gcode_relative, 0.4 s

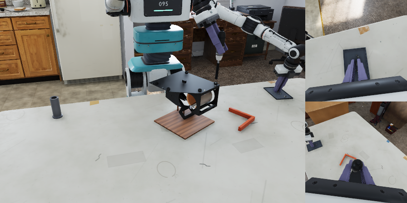R 578 133 345, 38 39 -84, 72 -69 0, 30. L 368 617 18, -32 2 -95, 8 100 0, 11. Base. Camera 1528 -378 659, -86 20 -47, 23 97 0

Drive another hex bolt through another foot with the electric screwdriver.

T1 G91 G1 X0.0 Y0.0 Z0.0 A0.0 B0.0 C0.0 S0.9
T2 G91 G1 X0.0 Y0.0 Z0.0 A0.0 B0.0 C0.0 S0.0
